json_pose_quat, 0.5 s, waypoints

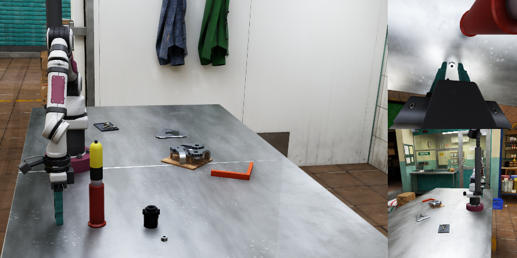R -38 -440 777, 0 0 -100, 9 -100 0, 27. Camera -17 -1705 1391, 25 93 -28, 97 -25 4
{"arm": {"position": [-0.038, -0.440, 0.777], "rotation": [0.002, -0.999, -0.046, 0.000], "gripper": 0.027}}

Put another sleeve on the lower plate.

{"arm": {"gripper": 0.007}}
